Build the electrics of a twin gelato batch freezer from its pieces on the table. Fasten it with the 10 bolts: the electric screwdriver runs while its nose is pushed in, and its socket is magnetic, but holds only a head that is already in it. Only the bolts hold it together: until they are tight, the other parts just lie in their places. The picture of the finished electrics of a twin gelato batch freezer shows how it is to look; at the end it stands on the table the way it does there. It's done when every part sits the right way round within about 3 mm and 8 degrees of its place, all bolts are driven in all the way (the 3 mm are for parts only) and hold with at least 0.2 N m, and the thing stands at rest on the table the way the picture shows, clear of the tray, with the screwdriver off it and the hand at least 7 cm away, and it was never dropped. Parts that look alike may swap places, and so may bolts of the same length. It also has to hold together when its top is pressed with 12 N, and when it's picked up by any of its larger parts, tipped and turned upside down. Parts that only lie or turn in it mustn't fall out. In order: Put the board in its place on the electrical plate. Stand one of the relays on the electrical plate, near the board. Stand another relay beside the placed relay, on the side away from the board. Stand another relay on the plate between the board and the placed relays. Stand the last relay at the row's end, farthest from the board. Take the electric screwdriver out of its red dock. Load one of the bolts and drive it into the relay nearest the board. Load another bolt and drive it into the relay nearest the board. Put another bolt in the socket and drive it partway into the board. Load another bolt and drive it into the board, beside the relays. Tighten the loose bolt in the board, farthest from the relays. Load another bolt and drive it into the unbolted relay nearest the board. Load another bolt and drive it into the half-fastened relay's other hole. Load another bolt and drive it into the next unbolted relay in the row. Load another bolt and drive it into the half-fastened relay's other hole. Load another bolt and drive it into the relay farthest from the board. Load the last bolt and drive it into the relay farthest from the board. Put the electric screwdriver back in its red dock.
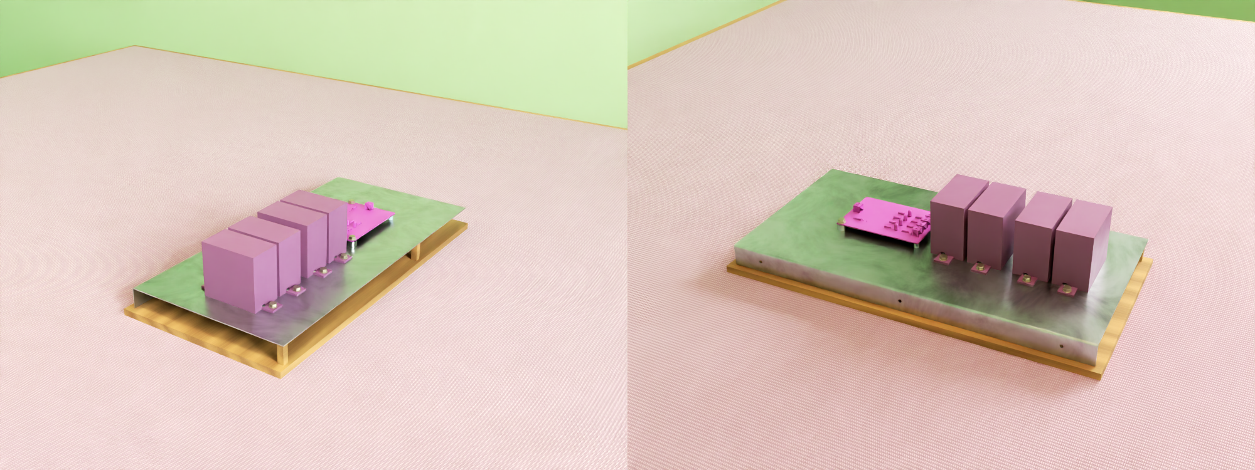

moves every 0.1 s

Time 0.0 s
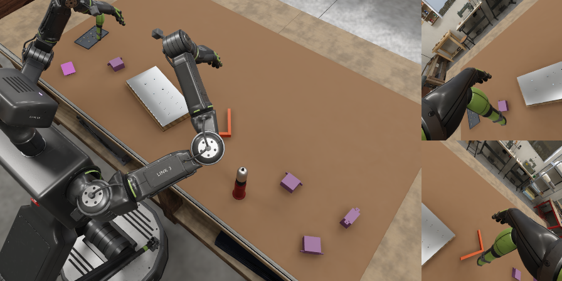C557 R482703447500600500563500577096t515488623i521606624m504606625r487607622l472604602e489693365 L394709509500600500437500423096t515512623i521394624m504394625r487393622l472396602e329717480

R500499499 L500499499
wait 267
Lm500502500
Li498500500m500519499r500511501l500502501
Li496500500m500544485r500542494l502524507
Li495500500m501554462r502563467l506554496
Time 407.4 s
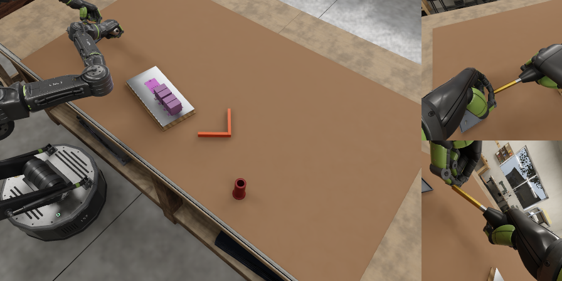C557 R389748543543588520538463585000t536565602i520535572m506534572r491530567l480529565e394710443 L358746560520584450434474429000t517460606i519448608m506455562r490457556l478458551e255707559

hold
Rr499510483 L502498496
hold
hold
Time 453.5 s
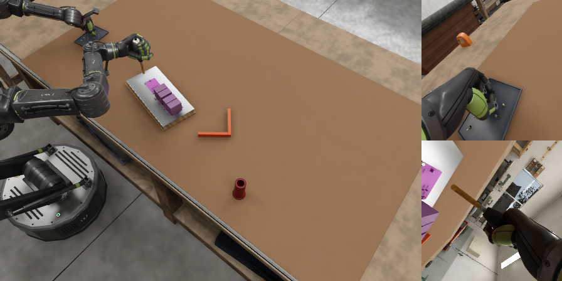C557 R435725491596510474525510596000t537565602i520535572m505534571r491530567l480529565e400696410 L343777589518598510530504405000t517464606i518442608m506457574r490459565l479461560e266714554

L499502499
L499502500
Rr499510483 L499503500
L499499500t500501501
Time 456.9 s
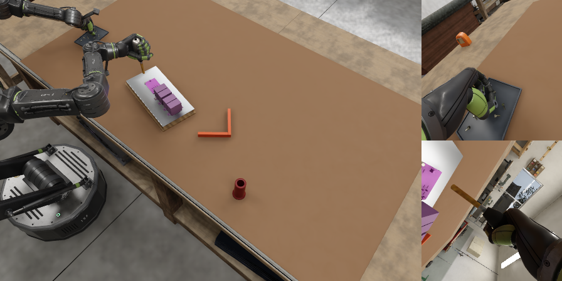C557 R435725492596512474525510596000t536565602i520535572m505534571r491530567l479529565e400696410 L343778589518598510530504405000t518461605i519448607m506455563r490458556l478458551e266715554

R491498510506500508500 L500492498499503500500i501504498
R488498513509500511500 L501485495498506500500t500496498
R486498515511500513500 L503479491497509500500
R486499517512499514500r500510484 L505477487495512500500
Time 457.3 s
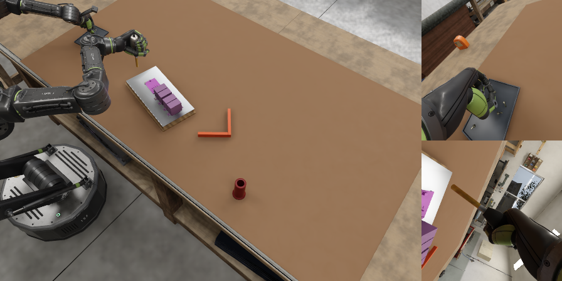C557 R431725496594526476524503597000t536565602i520535572m505534571r491530567l479529565e400696413 L343774587518598507524502403000t518461606i519448607m506455562r489457556l478458551e264712555

R485502519512499514500 L507479486494514499500
R484504519512500514500l498510484 L507483485493516499500
R483505521512500515500e499500513 L507486485493517498500e492492503
R483505521512500515500 L507487485493516498500
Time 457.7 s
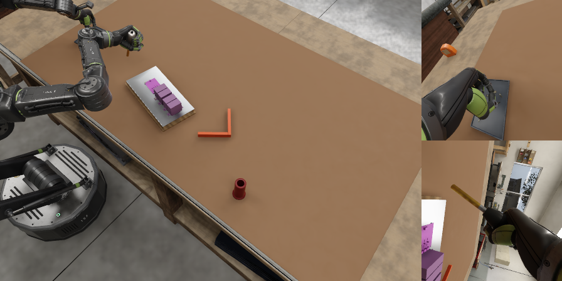C557 R424729506585551484525490596000t536565602i520535572m505534571r491530567l479529565e399696418 L347765580520598492499492400000t518461606i520448607m506455562r489457556l478458551e260708557

R481505521512499514500l499510484 L508486485493516497500
R481506521512499514500 L509485484493516497500
R480508522512500515500 L508484484493516496500
R479508523512500515500 L507483485493516495500
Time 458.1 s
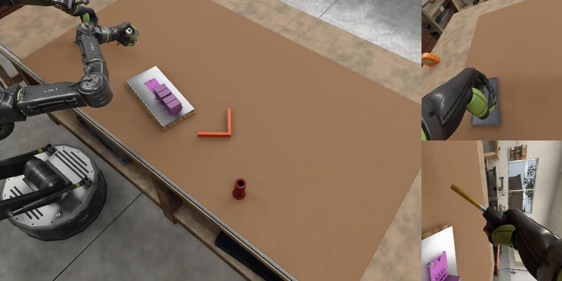C557 R415733516572570495528478594000t536565602i520535572m505534571r491530567l478529564e399699423 L351759573520595477475483405000t518461606i520448607m506455562r489457556l478458551e258707558

R476509523512499514500l500511484e499508514 L506483486493515495500
R475510524513499514500 L507483485493515494500
R476510526513500514500 L508483485493515493500
R476513526511500514500l501511484 L507487484493515494500
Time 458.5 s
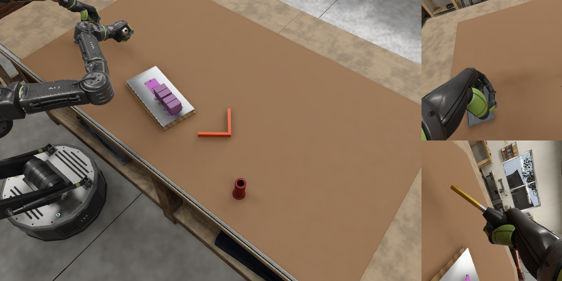C557 R405739527555583509533468589000t536565602i520535572m505534571r491530567l478529564e398704429 L355753566521590463452476415000t518461606i520448607m506455562r489457556l478458551e255706559

R476510525509499511500r499510484e496510519 L507485485494514494500
R478510521507499508500 L506486487494512494500
R480508517505500505500 L504489490495509495500
R484505514504500503500 L503490493497505496500
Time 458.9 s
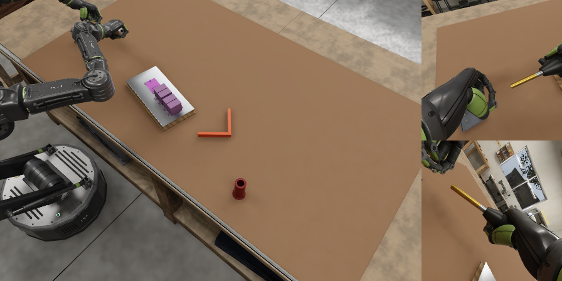C557 R396743537545588518537464586000t536565602i520535572m505534571r491530567l479529564e396708437 L358747561521586453437474426000t518461606i520448607m506455562r489457556l478458551e255709559

R488505509502500502500 L501497496
R492503505 L500498498500501499500
R496500502
L499498500500500500500
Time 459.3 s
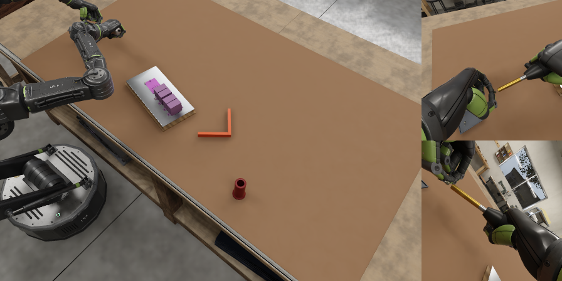C557 R392746541543588520538463585000t536565602i520535572m505534571r491530567l479529564e395710440 L359746559521584451434475429000t518461606i520448607m506455562r489457556l478458551e255709559

L499498500
R499498499
Ri503508483 Lt501495497
Lt501491494i501508495m500500501l501501501
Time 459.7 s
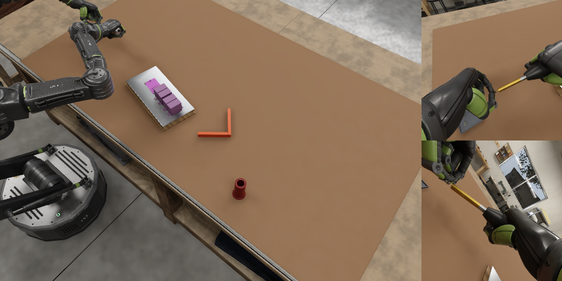C557 R392746541543588520538463585000t536565602i520535572m505534571r491530567l479529564e395710440 L358746559521584450434475429000t518461606i520448607m506455562r489457556l478458551e256709559

Lt502486491i502513492
hold
Rt498509495 L500500499t502485491l500499500
L499499499i502513491
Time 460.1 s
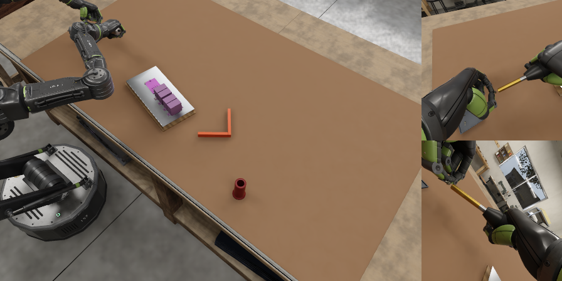C557 R392746541543588520538463585000t537565602i520535572m505534571r491530567l479529564e395710440 L359746559521584450434475429000t517461606i520449608m506455563r489457556l478459551e256709559

Lt503485490m500500499
hold
Rr499510483
Ri502508483
Rt497509494
Rl501511485
hold
Rt497509494
Lt504485490
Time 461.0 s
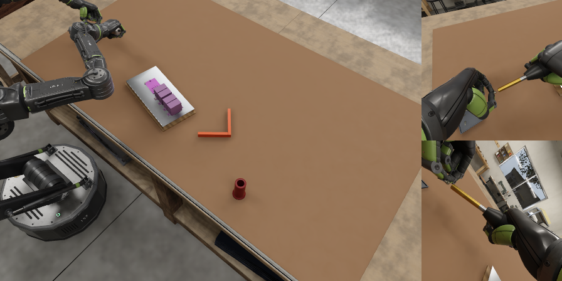C557 R392746541543588520538463585000t537565602i520535572m505534571r491530567l479529564e395710440 L358746559521584450434475429000t517460606i519448608m506455562r489457556l478458551e255709559

hold
hold
hold
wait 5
R498498500
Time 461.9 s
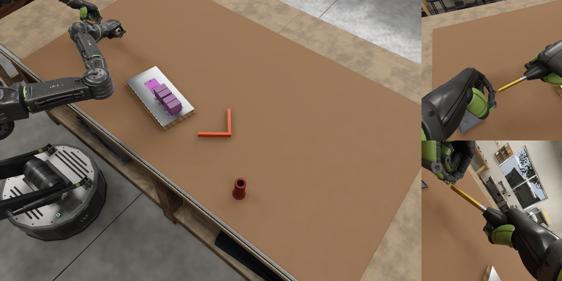C557 R392746541543588520538463585000t537565602i520535572m505534571r491530567l479529564e395710440 L358746559521584450434475429000t517461606i519448608m506455562r489457556l478458551e255709559

hold
R497499500
R497499500
R496500501
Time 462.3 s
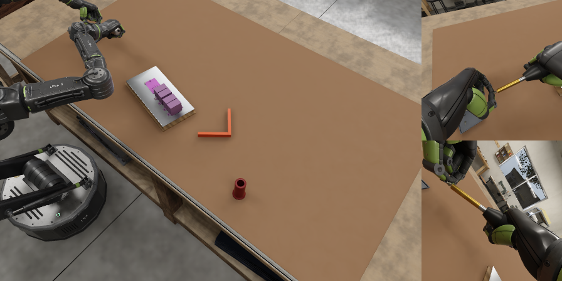C557 R391746541543588520538463585000t537565602i520535572m505534571r491530567l479529564e395710441 L358746559521584450434475429000t517461606i519448608m506455562r489457556l478458551e255709559

R497500501
R497499501
R497499501r499510484l501512485
R496500501
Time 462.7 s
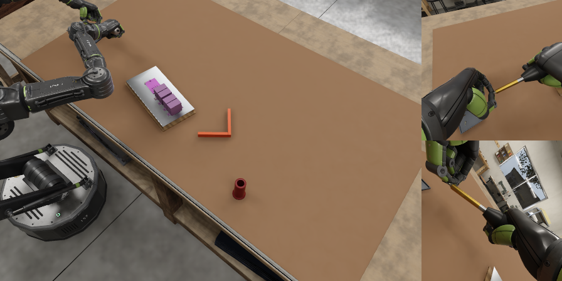C557 R390747542543588520538463585000t537565602i520535572m505534571r491530567l479529564e394711442 L358746560521584451434475429000t517460606i519448608m506455562r489457556l478458551e255709559

R496500501 Lt504485490
R495500501 Li503513491
R495501501t497509495
R494501502i502508484l500511484
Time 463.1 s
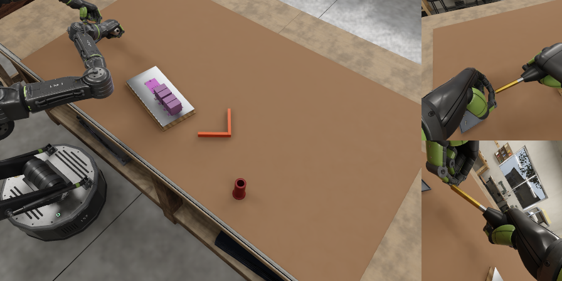C557 R389747542543588520538462584000t537565602i520535572m505534571r491530567l480529565e394711442 L358746560521584451435475429000t517460606i519448608m506455562r489457556l478458551e255709559

R494501503
R494501502
R494501502t496509494
hold
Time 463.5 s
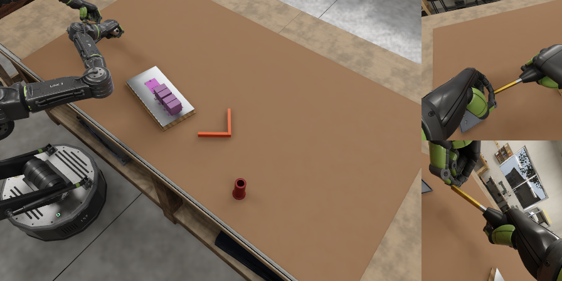C557 R389748543542588520538462584000t536565603i520535572m505534571r491530567l480529565e394712443 L358747560521584450435475429000t517461606i519448608m506455562r489457556l478458551e255709559

R496500501 L502497497
Rl499510484e498496505
L502497496
hold
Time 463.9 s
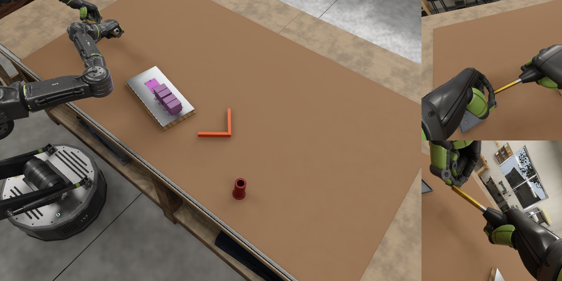C557 R389748543542588520538462584000t536565602i519535572m505534571r491530567l479529565e394711443 L358746560521584451435475429000t517461606i519448608m506455562r489457556l478458551e255709559

hold
hold
hold
Rt498509494 Li503513492
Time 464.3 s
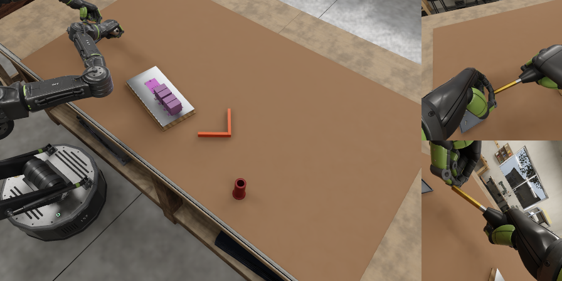C557 R389748543542588520538462584000t536565602i519535572m505534571r491530567l478529565e394711443 L358747560521584450435474429000t517460606i519449608m506455562r489457556l478458551e255709559

Lt504489493i502509495r500499499
Lt503491494i501507496
R497498500l500510484 Lt503493496i501505497
R498498499 Lt503494497i501504498
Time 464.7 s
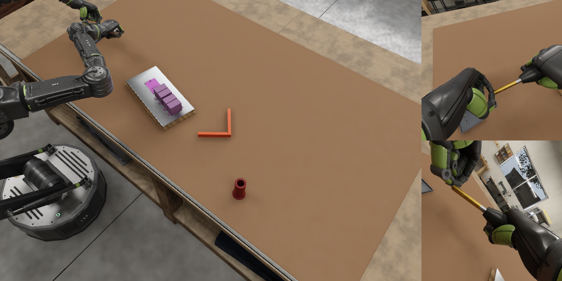C557 R389748543542588520538462585000t536565602i519535572m505534571r491530567l478529565e394711443 L358747560521584450435474429000t518460606i519448608m506455562r490457556l478458551e255709559

R499497497 Lt503496497i501503498
R500497497 Lt502496498
R501497497 Lt501497498i500502499m500500501r500501501
R502497497 Lm500501502l501501501
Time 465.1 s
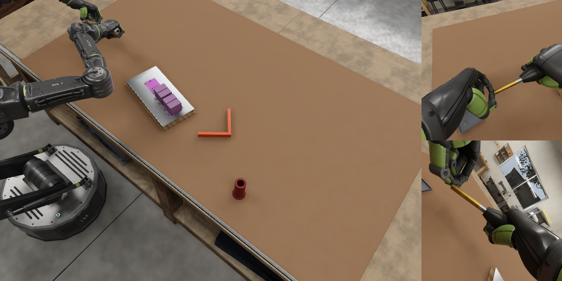C557 R389748542542588520538462585000t536565602i519535572m505534571r491530567l478529565e394711442 L358746559521584450434475429000t518460606i519448608m506455563r490457556l478458551e255709559

R503496496l501510483 Lt501498499r500501502
R504496495t497508495 Lm500500502l501501502
R505496494 Lm500500502r500500502
R504496495l501511484 Lt500497499m500500502
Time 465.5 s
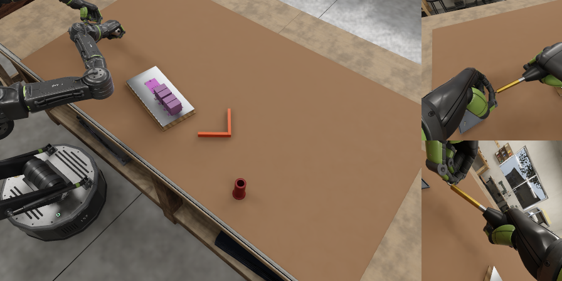C557 R391747541543588520538463585000t536565602i519535572m505534571r491530567l478528564e395710440 L359746559521584450434475429000t519460606i519449608m506456565r490458558l479459553e256709558

Ri502508483r500510484 Lt499499499i500503498m500500502r500500501l500500501
R499498499
Lr500501501
Lm500500501
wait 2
Lt500498500
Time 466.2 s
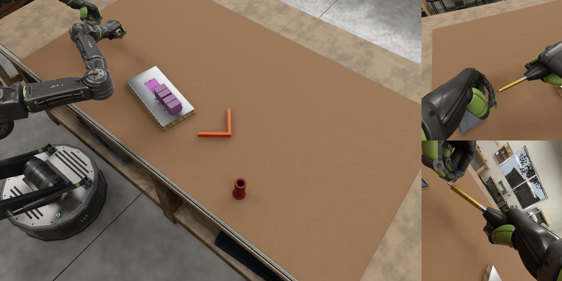C557 R392747540543588520538463585000t536565602i519535572m505534571r491530567l478529564e395710440 L359746559521584450434475429000t518460606i519449608m507456567r490459560l478459554e256709558

Rm501508484l501511485
hold
Li500502499
Ll501501501
Rt498508495
hold
Rr499510484
Lm500500501
hold
Rl502512485
Rm500508484
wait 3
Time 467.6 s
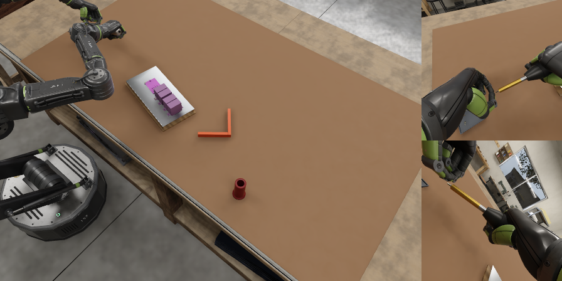C557 R392747540543588520538463585000t537565602i519535572m506534571r491530567l480529565e395710440 L359746559521584450434475429000t518460606i519449607m507456568r490459560l479460555e256709558

Rt497508495
Rl500511484
hold
hold
hold
hold
Ri503508484
Rl499511484
hold
Rl499510484
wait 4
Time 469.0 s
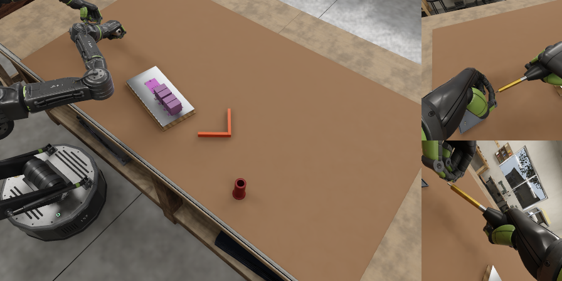C557 R392747540543588520538463585000t537565602i520535572m506534571r491530567l478529565e395710440 L359746559521584450434475429000t518460606i519449607m507456568r490459560l479460555e256709558

hold
Rm500508484
hold
Ri502508483r499510484
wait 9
Rl501511484
hold
hold
hold
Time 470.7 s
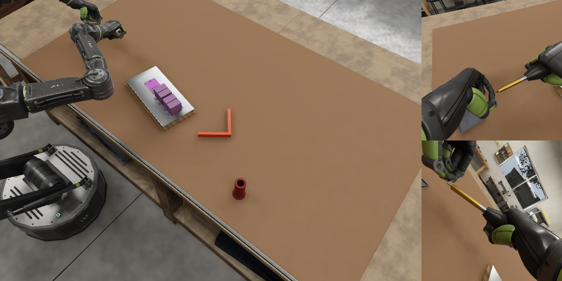C557 R392747540543588520538463585000t537565602i520535572m505534571r491530567l478529564e395710440 L359746559521584450434475429000t518460606i519449607m507456568r490459560l479460555e256709558

Rl501511485
hold
hold
hold
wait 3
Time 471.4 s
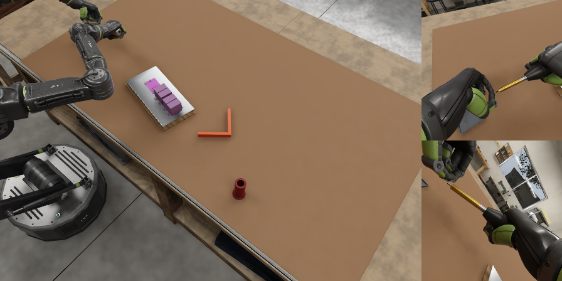C557 R392747540543588520538463585000t537565602i520535572m505534571r491530567l479529564e395710440 L359746559521584450434475429000t518460606i519449607m507456568r490459560l479460555e256709558

R500497498 L498500500501500500500t500496498i501504498
R502496497 L497502503503501500500t501492495i502508495m500500499r500500499l500499499
R507494492498500499500 L494504507507503501500t501489493i502510493m500500497r500499498l500499498
R514492485496501497500 L491508510510504502500r500499497
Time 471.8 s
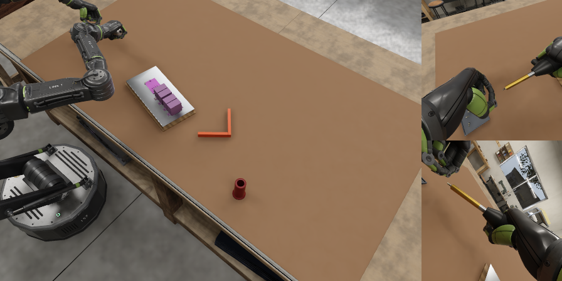C557 R394746538544588518537464585000t537565602i520535572m505534571r491530567l479529564e396710438 L357748562519588456433479429000t518460606i520450607m507456566r490458559l479459553e255709559

R522488476494502494500l502512485 L489510514513505502500t501490494i502508494m500500499r500500499
R528485470491503492500 L487513516515507503500t500496497i500502498m500500502r500500502l501501502
R531484466488503490500e505483480 L486513517516507504500t500502499i499494500m500500505r500500504l501502503
R530483466487503489500 L486513518516507504500t500505501i499492501r500501503l500501506
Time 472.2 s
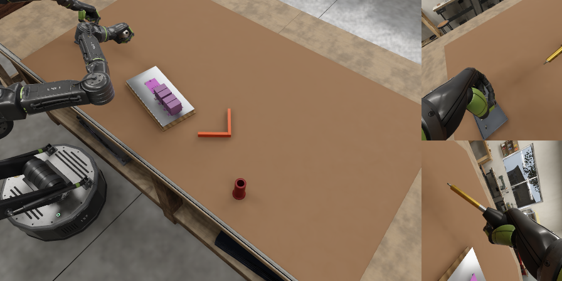C557 R407740525557582504536471589000t537565602i520535572m505534571r491530567l480529565e398705430 L351754570511596475427491433000t518460605i519447607m507456569r490458561l479461556e251708559

R531484466487504488500 L487513519516507504500t500505501r500500502
R532488466486504488500 L486517517515507505500m500500502r500500502
R531485467486504488500l500511485 L487514516515507505500m500500502r500500502l500500501
R530485468486504488500i502508484e501488485 L487513516515507505500m500500502r500500502
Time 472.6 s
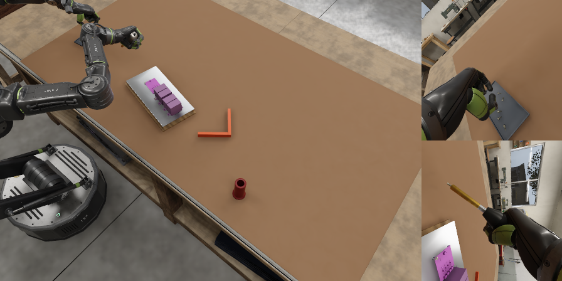C557 R420735511569571487537481591000t537565602i520535572m505534571r491530567l480529565e400700422 L346760577503600494421499439000t518464606i518442608m507456571r490459564l479461559e248709560

R528486469487504488500 L486514516515507505500m499500502r500500502
R528486469487504488500 L487515516514507506500
R528487470487504488500l500511485 L489515514512506505500m500500502r500501501
R527489472486504488500 L492515511509505504500
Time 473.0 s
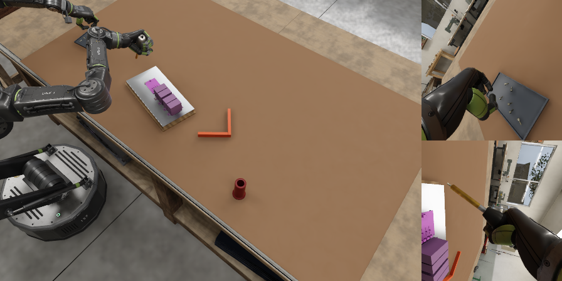C557 R435729496580550468540494592000t537565602i520535572m505534571r491530567l480529565e400697415 L341768586495599516414504448001t518465606i518442608m506456574r490459566l479461559e246710560

R526490473486504488500l499511485e499495491 L494513507506503503500
R525490474487504488500 L496510504e501503500
R524492476487504488500 L498506501501500500500
R522494478488503489500
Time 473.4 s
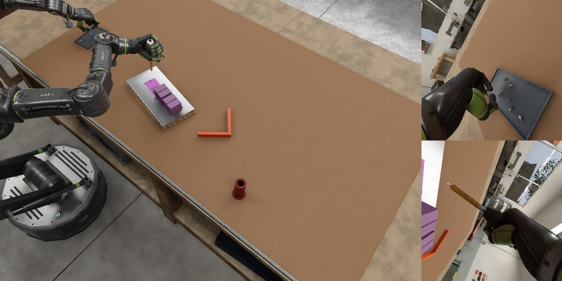C557 R446725486585530457544504590000t537565602i520535572m505534571r491530567l478529564e400696411 L340771588493598520413504450001t518465606i518442608m506456574r490460566l479461559e246712560

R518502482489503491500 L499500499
R512509488492502493500
R506515493495501495500
R500519497497501497500
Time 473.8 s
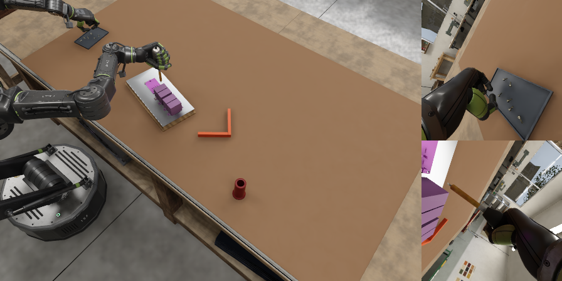C557 R452729480586513451548510587000t537565602i520535572m505534571r491530567l478529564e400698409 L340772588493598520413504450001t518465606i518442608m506456574r490460566l479461559e246712560

R497517500
R496512501
R497506500500500500500
hold
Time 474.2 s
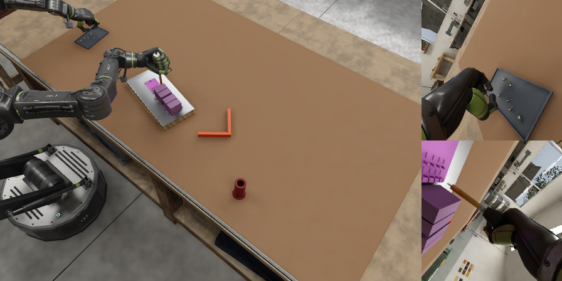C557 R452735480586511450549511587000t537565602i520535572m505534571r491530567l478529564e400701411 L340772588493598520413504450001t518465606i518442608m506456574r490460566l479461559e246712560

hold
hold
R499498500
hold
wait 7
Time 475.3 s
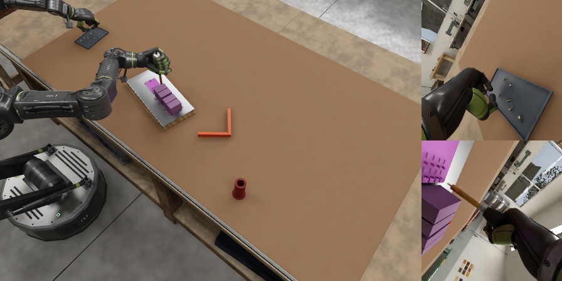C557 R452735480586511450549511587000t537565602i520535572m505534571r491530567l478529564e400701411 L340772587493598520413504450001t518465606i518442608m506456574r490460566l479461559e246712560

hold
hold
hold
hold
hold
Rl501511485
hold
Rt497507496
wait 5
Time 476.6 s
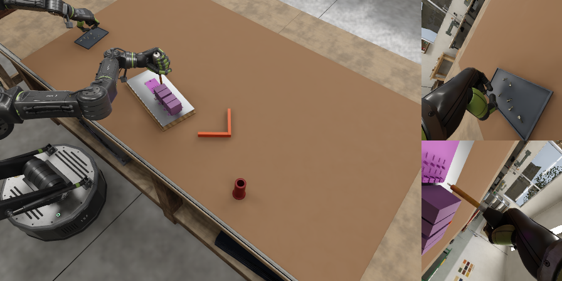C557 R452735480586511450549511587000t536565602i520535572m505534571r491530567l479529564e400701411 L340772587493598520413504450001t518465606i518442608m506456574r490460566l479461559e246712560

hold
hold
hold
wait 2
Rm501508484
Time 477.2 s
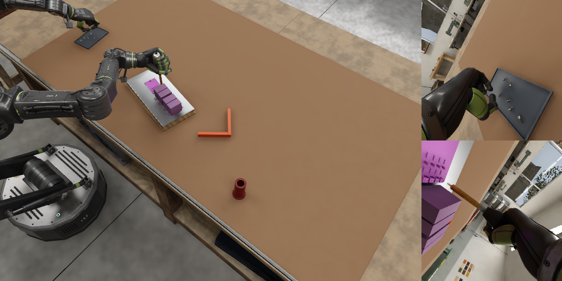C557 R452735480586511450549511587000t536565602i520535572m505534571r491530567l479529564e400701411 L340772587493598520413504450001t518465606i518442608m506456574r490460566l479461559e246712560

hold
hold
hold
Rm500508484
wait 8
Ri502508483
hold
hold
hold
Rl501512486
hold
hold
hold
hold
hold
Rl501511485
hold
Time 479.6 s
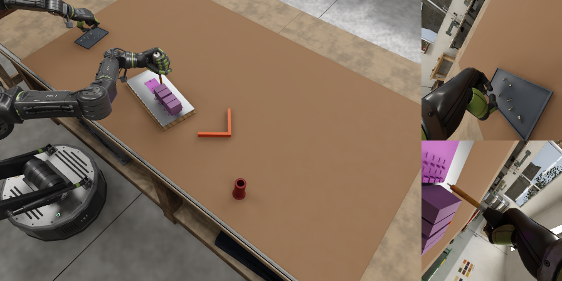C557 R452735480586511450549511587000t536565602i520535572m506534571r491530567l479530565e400701411 L340772587493598520413504450001t518465606i518442608m506456574r490460566l479461559e246712560

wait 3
Rl500510484
hold
Rt498508495
Rl499510484
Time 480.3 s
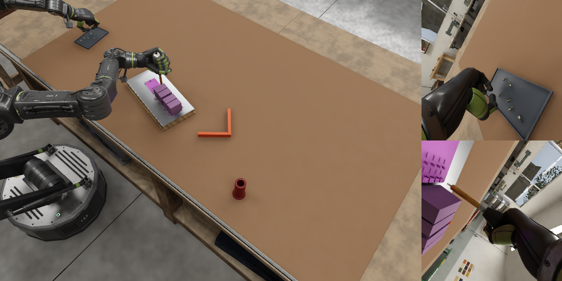C557 R452735480586511450549511587000t536565602i520535572m506534571r491530567l479529565e400701411 L340772587493598520413504450001t518465606i518442608m506456574r490460566l479461559e246712560

hold
hold
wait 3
Ri502508484l501511485
hold
